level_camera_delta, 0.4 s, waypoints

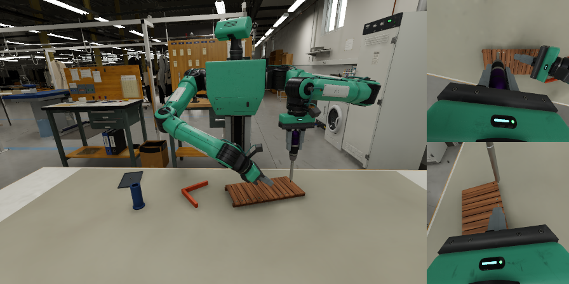R 204 428 712, 77 63 12, 13 3 -99, 0. L 286 280 710, 0 100 -1, -100 0 -3, 29. Base. Camera 515, -1 33 94, 100 4 0

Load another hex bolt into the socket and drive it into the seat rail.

R546535526494495517502 L538538525500495500471 B500500500
